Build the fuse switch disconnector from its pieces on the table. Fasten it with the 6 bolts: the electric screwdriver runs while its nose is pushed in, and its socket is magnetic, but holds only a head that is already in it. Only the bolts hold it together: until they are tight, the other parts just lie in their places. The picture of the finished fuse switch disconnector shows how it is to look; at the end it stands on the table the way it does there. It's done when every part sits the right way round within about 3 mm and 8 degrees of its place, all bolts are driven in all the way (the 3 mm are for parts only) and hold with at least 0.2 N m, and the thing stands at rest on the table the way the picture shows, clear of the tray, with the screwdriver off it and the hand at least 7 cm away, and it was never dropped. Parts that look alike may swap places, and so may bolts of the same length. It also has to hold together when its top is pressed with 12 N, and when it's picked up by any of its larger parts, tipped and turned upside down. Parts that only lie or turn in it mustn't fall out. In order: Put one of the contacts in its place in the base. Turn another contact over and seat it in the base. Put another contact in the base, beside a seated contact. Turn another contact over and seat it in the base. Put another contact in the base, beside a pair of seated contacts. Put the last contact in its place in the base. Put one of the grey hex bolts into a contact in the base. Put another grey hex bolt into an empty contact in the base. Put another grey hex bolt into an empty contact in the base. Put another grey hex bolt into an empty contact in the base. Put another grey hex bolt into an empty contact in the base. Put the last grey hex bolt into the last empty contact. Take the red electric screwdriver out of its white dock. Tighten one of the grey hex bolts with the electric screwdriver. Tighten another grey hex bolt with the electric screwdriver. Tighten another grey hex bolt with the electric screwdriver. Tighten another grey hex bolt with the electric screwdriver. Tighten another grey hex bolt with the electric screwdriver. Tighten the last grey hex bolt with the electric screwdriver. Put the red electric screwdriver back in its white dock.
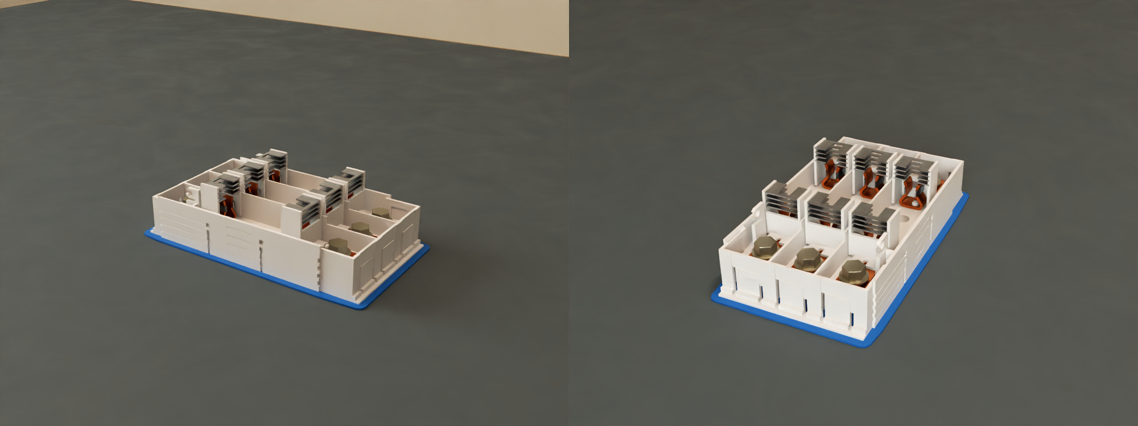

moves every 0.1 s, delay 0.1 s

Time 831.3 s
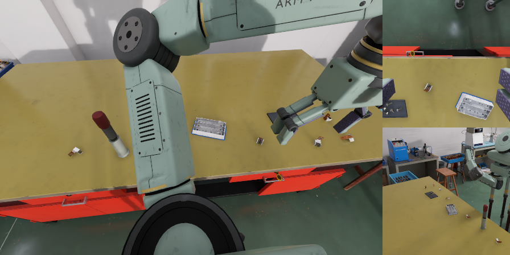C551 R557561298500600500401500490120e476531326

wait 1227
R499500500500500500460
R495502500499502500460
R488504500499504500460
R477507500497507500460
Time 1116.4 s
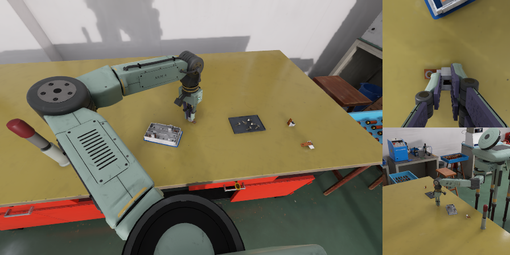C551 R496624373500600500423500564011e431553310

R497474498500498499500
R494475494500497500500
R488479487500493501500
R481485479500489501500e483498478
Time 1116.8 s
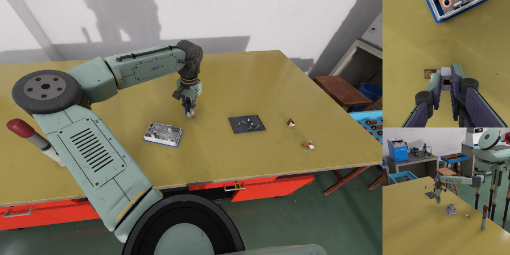C551 R495614371500600501421500561011e430547306

R472491471500484501500e475505470
R467498466500482501500
R467503465499481501500
R469506466499482501500
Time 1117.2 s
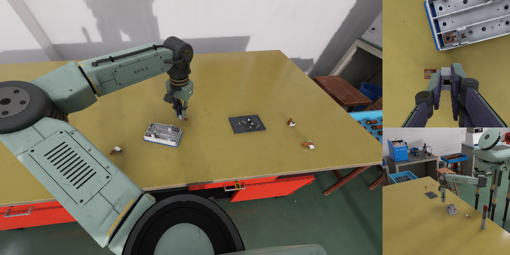C551 R483611359499600502409498542011e420548292

R475508473499485500500e485497467
R483509481499490500500
R491509490499495500500
R495507496
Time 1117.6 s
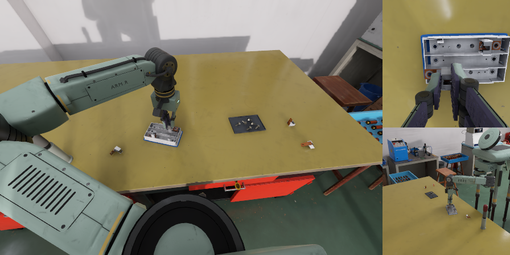C551 R474614349498600500403498524011e415547282

R499504499500499501500
hold
R500500500
hold
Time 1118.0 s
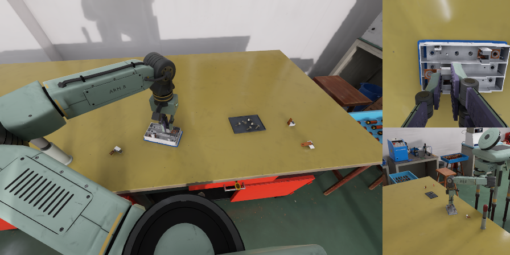C551 R473615349497600500403497523011e415547282

hold
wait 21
R499501500
R498501500
R498502500500500499500
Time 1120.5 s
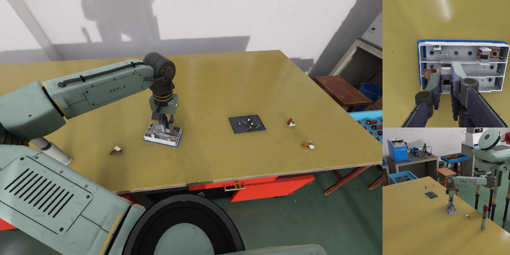C551 R473615349498600500403497523011e414548281

R499503500
R500504500
R500505500
R499505500
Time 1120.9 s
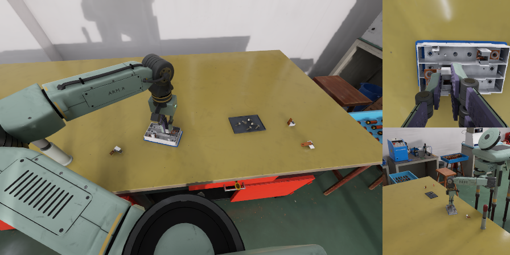C551 R473617349498600500403498523011e414549281

R499504500
R500503500
R500503500
hold
